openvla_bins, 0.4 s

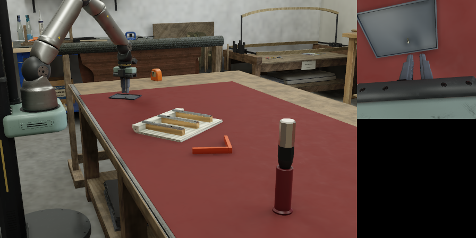R -274 -146 2150, -1 97 23, 92 10 -38, 12. Base. Camera 496, -2 -96 -28

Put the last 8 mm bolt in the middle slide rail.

123 135 145 137 107 118 28 128 128 128
